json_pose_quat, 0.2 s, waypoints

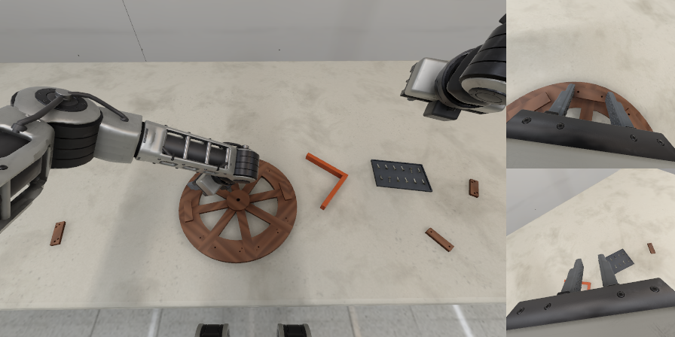R 466 -311 295, 68 -31 -66, -41 -91 0, 29. L 472 146 32, 37 60 -71, 85 -52 0, 57. Base. Head 0 53. Camera 114 0 546, 60 0 -80, 0 -100 0
{"right": {"position": [0.466, -0.311, 0.295], "rotation": [0.087, 0.892, -0.189, 0.401], "gripper": 0.029}, "left": {"position": [0.472, 0.146, 0.032], "rotation": [0.187, -0.807, -0.451, -0.332], "gripper": 0.057}, "base": [0.000, 0.000, 0.000], "head": [0.001, 0.925]}

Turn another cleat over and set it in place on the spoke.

{"left": {"position": [0.472, 0.146, 0.030], "rotation": [0.189, -0.805, -0.455, -0.332], "gripper": 0.047}, "head": [0.000, 0.925]}
